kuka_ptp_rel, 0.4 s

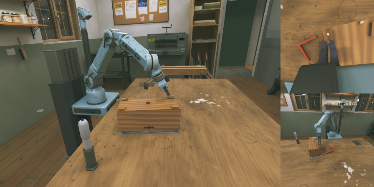R joints 25 35 -8 85 21 50 -76, 638 -264 169, 46 8 -88, 18 -98 0, 6. Torso joints 404. Base. Camera 661 -1092 479, -20 91 -35, 98 19 -5

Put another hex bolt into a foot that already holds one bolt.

PTP_REL {A1 0.09, A2 0.32, A3 0.12, A4 -0.04, A5 0.20, A6 -0.31, A7 -0.08}
GRIP(5.0)
